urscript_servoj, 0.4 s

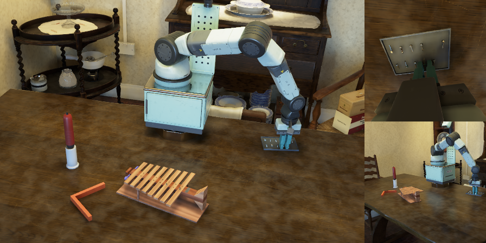R joints -65 66 28 96 -48 31 -73, 26 463 16, -6 -1 -100, -25 97 1, 12. Camera 1684 339 1072, -84 -16 -51, -21 98 4
servoj([-1.1398, 1.1467, 0.4897, 1.6818, -0.8354, 0.5449, -1.2736])
rq_move(223)

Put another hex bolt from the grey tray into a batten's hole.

servoj([-1.1388, 1.1469, 0.4902, 1.6822, -0.8354, 0.5440, -1.2740])
rq_move(255)
